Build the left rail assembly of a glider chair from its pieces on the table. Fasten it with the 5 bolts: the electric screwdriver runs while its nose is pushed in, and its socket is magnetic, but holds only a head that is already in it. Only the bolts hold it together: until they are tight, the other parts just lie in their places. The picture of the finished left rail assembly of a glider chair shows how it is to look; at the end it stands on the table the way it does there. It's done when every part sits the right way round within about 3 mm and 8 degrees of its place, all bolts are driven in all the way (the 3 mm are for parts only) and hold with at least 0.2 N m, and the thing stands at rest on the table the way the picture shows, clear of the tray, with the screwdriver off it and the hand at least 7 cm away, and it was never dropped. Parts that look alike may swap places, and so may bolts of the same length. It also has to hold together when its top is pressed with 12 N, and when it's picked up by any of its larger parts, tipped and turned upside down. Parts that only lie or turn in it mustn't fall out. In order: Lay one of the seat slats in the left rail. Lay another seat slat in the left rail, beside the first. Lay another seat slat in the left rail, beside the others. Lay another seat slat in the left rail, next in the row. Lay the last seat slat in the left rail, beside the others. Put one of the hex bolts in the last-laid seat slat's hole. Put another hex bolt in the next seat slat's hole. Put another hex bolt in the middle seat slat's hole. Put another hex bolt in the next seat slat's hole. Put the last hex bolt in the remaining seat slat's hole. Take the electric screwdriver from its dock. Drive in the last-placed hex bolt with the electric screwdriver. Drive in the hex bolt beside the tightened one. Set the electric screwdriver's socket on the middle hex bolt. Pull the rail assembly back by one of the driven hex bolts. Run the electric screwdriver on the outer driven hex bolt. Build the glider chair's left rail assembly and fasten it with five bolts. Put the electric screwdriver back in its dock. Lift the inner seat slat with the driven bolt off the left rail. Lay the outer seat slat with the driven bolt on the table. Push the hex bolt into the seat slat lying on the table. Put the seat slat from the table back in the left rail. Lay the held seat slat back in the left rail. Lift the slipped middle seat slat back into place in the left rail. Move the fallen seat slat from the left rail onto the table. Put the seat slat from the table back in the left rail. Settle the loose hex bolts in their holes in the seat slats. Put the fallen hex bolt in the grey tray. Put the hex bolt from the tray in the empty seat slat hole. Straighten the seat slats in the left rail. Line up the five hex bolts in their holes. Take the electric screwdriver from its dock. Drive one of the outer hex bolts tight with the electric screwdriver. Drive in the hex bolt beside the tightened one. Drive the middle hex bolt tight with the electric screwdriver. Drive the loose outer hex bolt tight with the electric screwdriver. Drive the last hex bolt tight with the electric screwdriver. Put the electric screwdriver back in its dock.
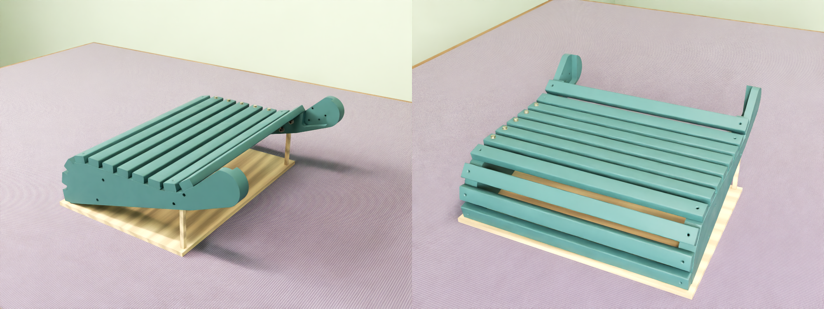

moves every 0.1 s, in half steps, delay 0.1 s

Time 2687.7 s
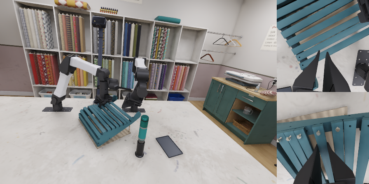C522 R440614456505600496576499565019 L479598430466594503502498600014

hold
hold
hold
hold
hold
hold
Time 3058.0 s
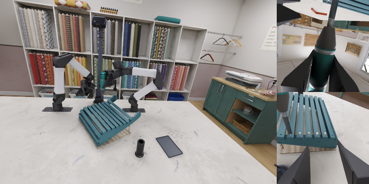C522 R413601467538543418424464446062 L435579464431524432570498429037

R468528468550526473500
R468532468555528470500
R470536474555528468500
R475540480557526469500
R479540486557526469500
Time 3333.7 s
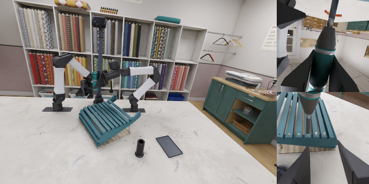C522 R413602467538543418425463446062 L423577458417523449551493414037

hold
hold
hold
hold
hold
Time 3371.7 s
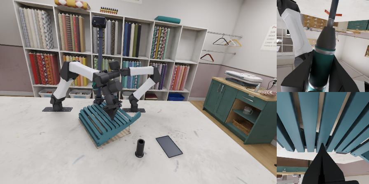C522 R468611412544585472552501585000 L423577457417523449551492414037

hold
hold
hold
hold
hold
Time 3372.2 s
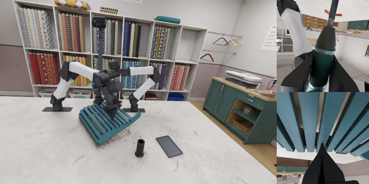C522 R468611412544585472552501585000 L423577457417523449551492414037

hold
hold
hold
hold
hold
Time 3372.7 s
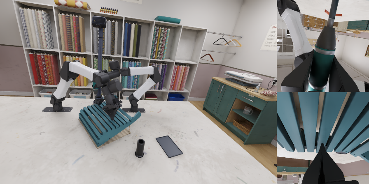C522 R468611412544585472552501585000 L423577457417523449551492414037

hold
hold
hold
hold
hold
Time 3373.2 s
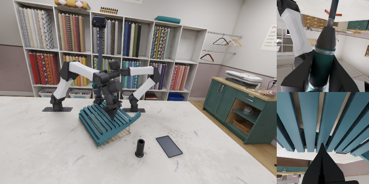C522 R468611412544585472552501585000 L423577457417523449551492414037

hold
hold
hold
hold
hold
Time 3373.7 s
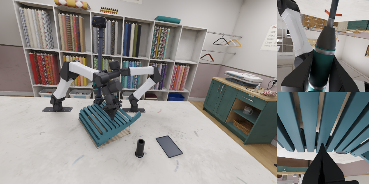C522 R468611412544585472552501585000 L423577457417523449551492414037

hold
hold
hold
hold
hold
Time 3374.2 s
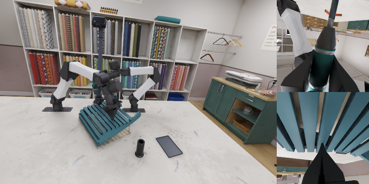C522 R468611412544585472552501585000 L423577457417523449551492414037

hold
hold
hold
hold
hold
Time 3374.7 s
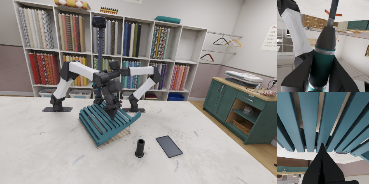C522 R468611412544585472552501585000 L423577457417523449551492414037

hold
hold
hold
hold
hold
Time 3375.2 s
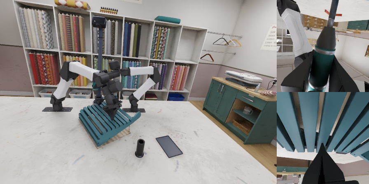C522 R468611412544585472552501585000 L423577457417523449551492414037

hold
hold
hold
hold
hold
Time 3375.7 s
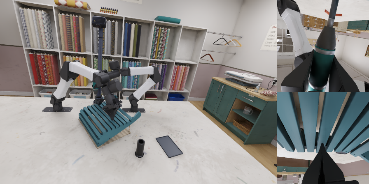C522 R468611412544585472552501585000 L423577457417523449551492414037

hold
hold
R499524504503498505500
R494532513508500509500
R489540522512502510500
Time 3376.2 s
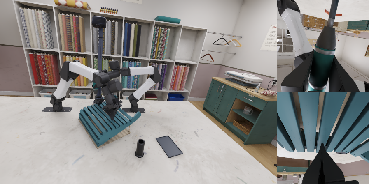C522 R468611412544585472552501585000 L423577457417523449551492414037

R488544526514504510500
R486548527
R485550529515506513500
R483552528517504513500
hold
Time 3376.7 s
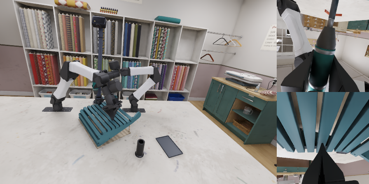C522 R469611413544585472553500585000 L423577457417523449551492414037

R483552528
hold
hold
hold
hold
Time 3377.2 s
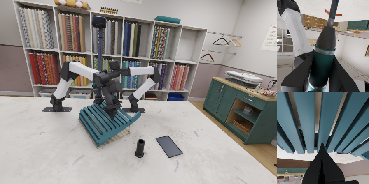C522 R469611413544585473554499584000 L423577457417523449551492414037

hold
hold
hold
hold
hold
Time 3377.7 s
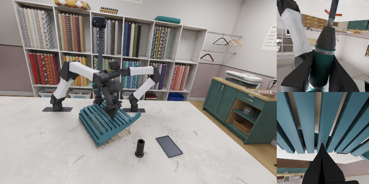C522 R469611413544585473554499584000 L423577457417523449551492414037

hold
hold
hold
hold
hold
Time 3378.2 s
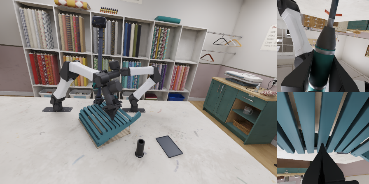C522 R469611413544585473554499584000 L423577457417523449551492414037

hold
hold
hold
hold
hold
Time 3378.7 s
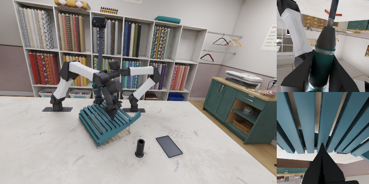C522 R469611413544585473554499584000 L423577457417523449551492414037

hold
hold
R484548525513500514500
hold
hold
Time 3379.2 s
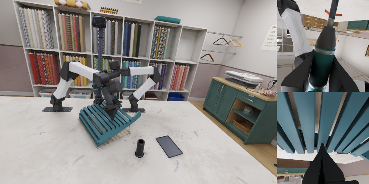C522 R469611413544585473554499584000 L423577457417523449551492414037

hold
hold
hold
hold
hold
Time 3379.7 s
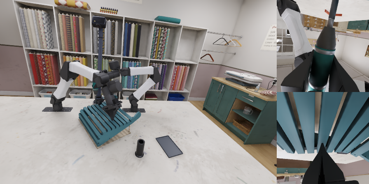C522 R469611413544585473554499584000 L423577457417523449551492414037

hold
hold
hold
hold
hold
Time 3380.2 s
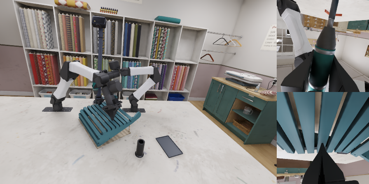C522 R469611413544585473554499584000 L423577457417523449551492414037

hold
hold
hold
hold
hold
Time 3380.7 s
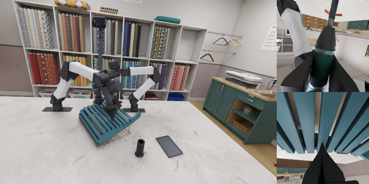C522 R469611413544585473554499584000 L423577457417523449551492414037

hold
hold
hold
hold
hold
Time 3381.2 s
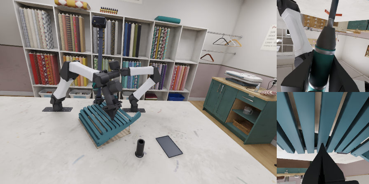C522 R469611413544585473554499584000 L423577457417523449551492414037

hold
hold
hold
hold
hold
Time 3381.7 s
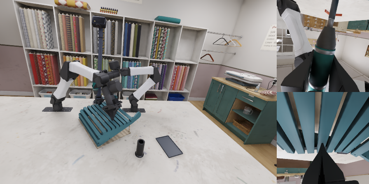C522 R469611413544585473554499584000 L423577457417523449551492414037

hold
hold
hold
hold
hold
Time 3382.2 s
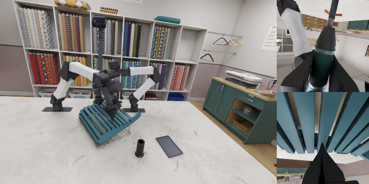C522 R469611413544585473554499584000 L423577457417523449551492414037

hold
hold
hold
R485540523511500512500
R492504512505500504500
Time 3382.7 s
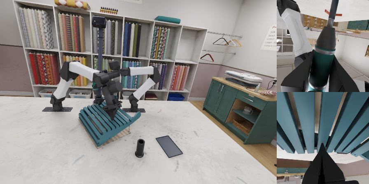C522 R469611413544585473554499584000 L423577457417523449551492414037

R498468501498500493500
R498454499497500491500
R500446500495500488500
R499436502494498486500
R499424504494498484500
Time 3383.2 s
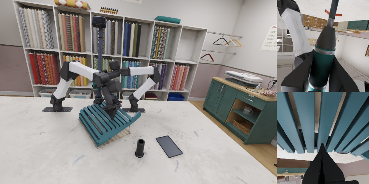C522 R468610413545585472555499584000 L423577457417523449551492414037

R499416504492498483500
R498418506492498483500
R498430506494498486500
hold
hold
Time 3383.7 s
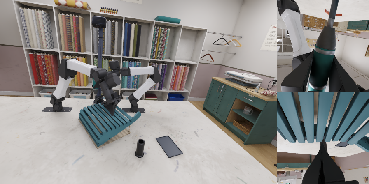C522 R468602413550581470555498584000 L423577457417523449551492414037

hold
hold
hold
hold
hold
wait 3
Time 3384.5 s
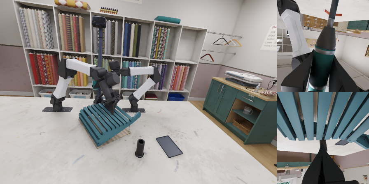C522 R468601413550581469555498584000 L423577457417523449551492414037

hold
hold
hold
hold
hold
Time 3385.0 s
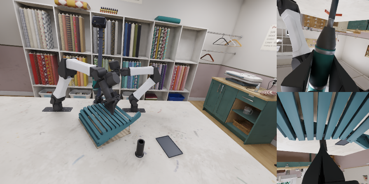C522 R468601413550581469555498584000 L423577457417523449551492414037

hold
hold
hold
hold
hold
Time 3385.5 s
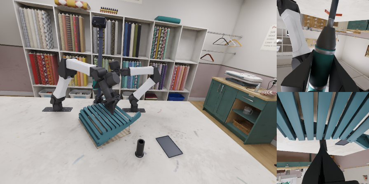C522 R468601413550581469555498584000 L423577457417523449551492414037

hold
hold
hold
hold
hold
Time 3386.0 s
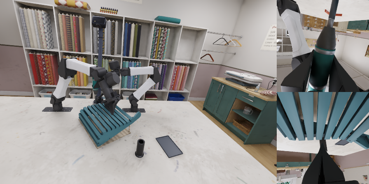C522 R468601413550581469555498584000 L423577457417523449551492414037

hold
hold
hold
hold
hold
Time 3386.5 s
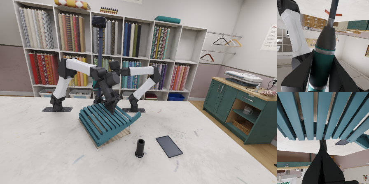C522 R468601413550581469555498584000 L423577457417523449551492414037

hold
hold
hold
hold
hold
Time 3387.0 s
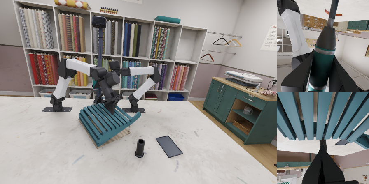C522 R468601413550581469555498584000 L423577457417523449551492414037

hold
hold
hold
hold
hold
